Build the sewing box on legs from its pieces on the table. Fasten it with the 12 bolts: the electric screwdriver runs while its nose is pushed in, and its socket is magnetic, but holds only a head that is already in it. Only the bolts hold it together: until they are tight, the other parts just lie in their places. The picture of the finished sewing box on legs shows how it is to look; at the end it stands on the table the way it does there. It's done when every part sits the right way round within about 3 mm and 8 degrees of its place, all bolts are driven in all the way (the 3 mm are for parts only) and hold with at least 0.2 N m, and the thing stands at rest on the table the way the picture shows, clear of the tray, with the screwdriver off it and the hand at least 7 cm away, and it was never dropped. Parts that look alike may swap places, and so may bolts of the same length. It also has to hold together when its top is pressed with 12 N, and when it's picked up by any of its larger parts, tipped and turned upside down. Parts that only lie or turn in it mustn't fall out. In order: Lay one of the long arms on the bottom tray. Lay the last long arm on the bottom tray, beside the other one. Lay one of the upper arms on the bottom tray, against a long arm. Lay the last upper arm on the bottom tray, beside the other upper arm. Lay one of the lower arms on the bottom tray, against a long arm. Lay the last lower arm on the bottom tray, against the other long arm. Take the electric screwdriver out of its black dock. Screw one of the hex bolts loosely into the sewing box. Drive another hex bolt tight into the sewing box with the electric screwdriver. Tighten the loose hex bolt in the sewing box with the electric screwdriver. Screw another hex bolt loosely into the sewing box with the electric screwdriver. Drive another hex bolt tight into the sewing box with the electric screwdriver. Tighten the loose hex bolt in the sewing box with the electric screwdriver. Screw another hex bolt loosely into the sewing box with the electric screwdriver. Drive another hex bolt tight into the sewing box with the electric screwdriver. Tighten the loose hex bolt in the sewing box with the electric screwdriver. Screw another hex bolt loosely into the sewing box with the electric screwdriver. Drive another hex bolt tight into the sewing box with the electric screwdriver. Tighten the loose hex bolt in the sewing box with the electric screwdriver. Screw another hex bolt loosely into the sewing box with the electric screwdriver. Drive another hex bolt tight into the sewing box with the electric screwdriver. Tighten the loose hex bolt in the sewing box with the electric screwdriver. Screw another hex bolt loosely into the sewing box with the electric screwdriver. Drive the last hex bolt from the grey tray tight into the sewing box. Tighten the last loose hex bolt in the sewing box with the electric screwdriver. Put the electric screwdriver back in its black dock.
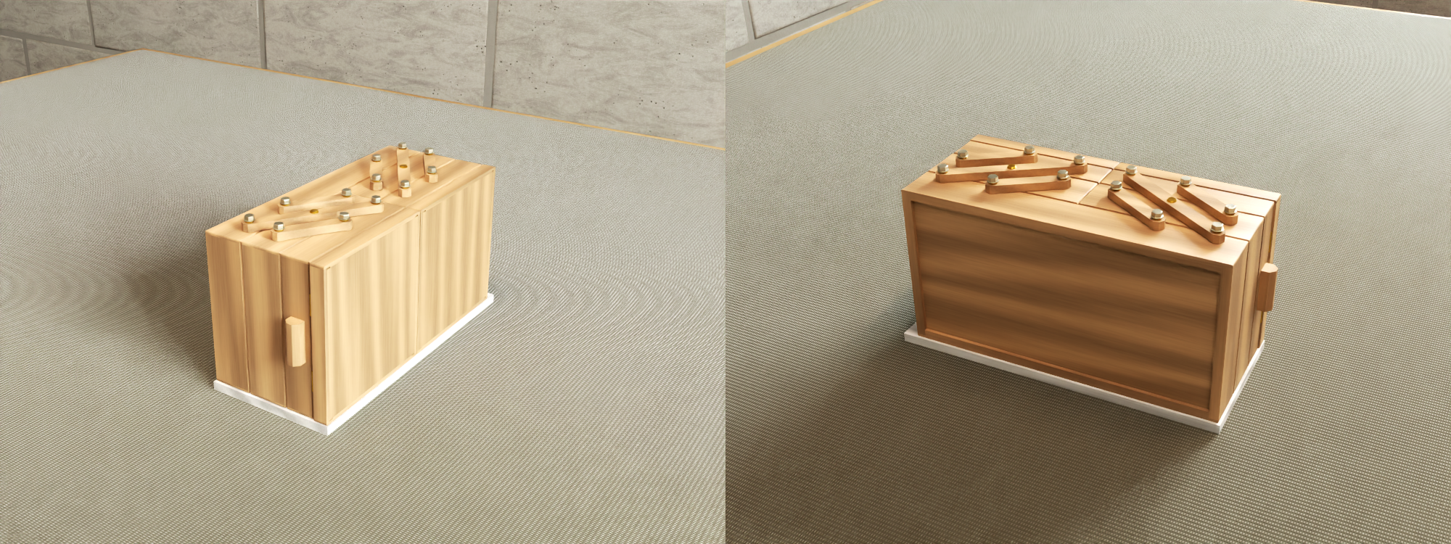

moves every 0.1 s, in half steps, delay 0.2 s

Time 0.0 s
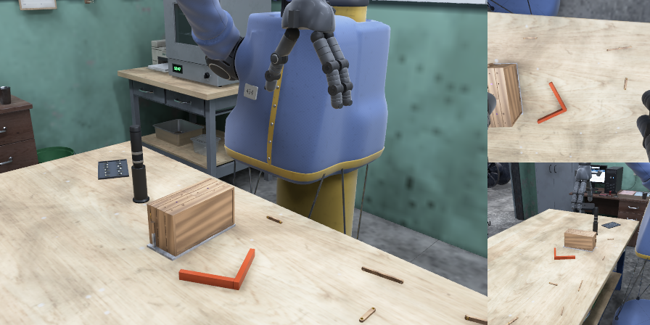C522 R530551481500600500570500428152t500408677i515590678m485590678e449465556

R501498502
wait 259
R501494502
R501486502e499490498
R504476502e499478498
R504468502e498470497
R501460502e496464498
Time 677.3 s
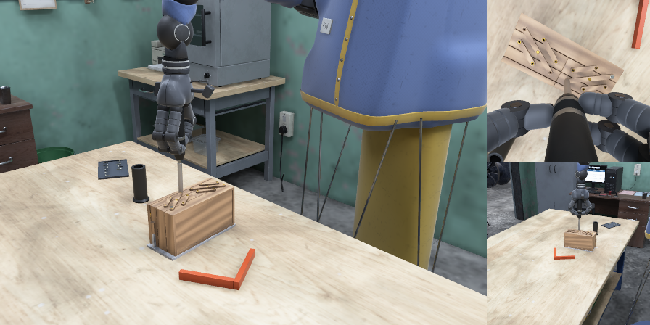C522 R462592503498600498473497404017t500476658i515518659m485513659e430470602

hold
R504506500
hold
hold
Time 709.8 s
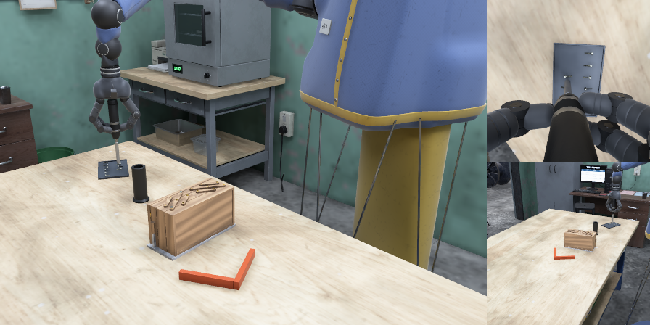C522 R396614609498600501404498473016t500476658i515518660m485512660e433489703

R514516492
R508514494
R504508498
R504504500
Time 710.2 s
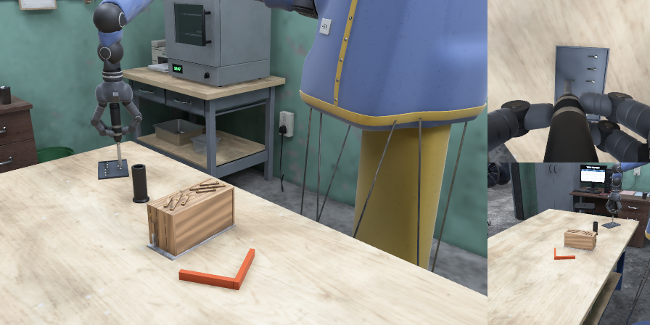C522 R398618608498600501404498473016t500476658i515518660m485512660e432490702

R504500498500496500500
R504500498500490500500
R504500496500482500500
R504500496500472500500
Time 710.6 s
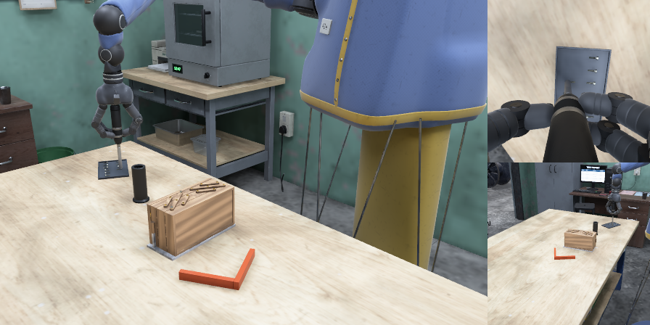C522 R398618608497600501405498468016t500476658i515518660m485512659e432491702

R504500496500466500500m500493496e498496492
R506500494500464498500
R506498492500462498500i500488495
R506500494500462500500
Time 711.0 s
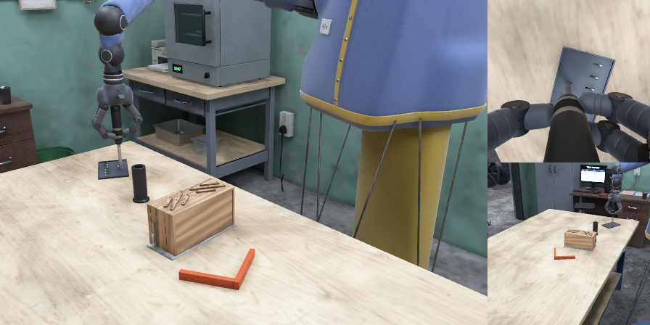C522 R398618607498600500416498446016t500476658i515518660m485512659e432489701

R506500494500462500500
R506500494500464498500m500493497e496496492
R504500494500464498500
R504500494500462500500
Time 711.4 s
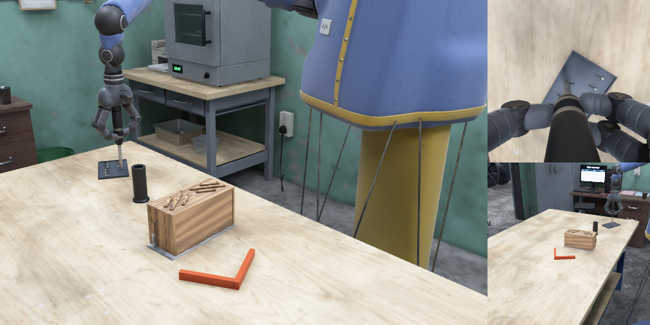C522 R399618606498600500432499427016t500476658i515518660m485512659e431488699

R506500494500462500500
R506498494500462500500e498496492
R506498494500464500500
R506498494500464498500
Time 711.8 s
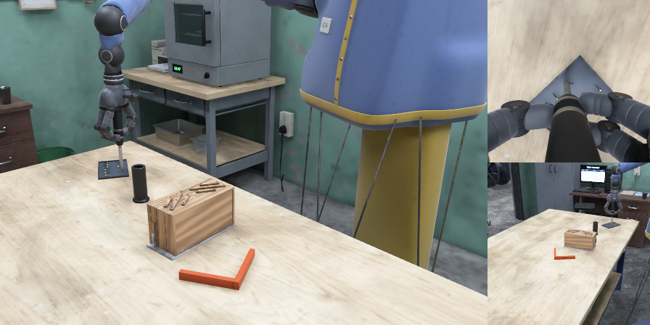C522 R400618605498600500455499411016t500476658i515518660m485512659e431487698

R506500494500462498500
R506500492500462500500
R506498494500464500500e498494490
R506498494500464498500
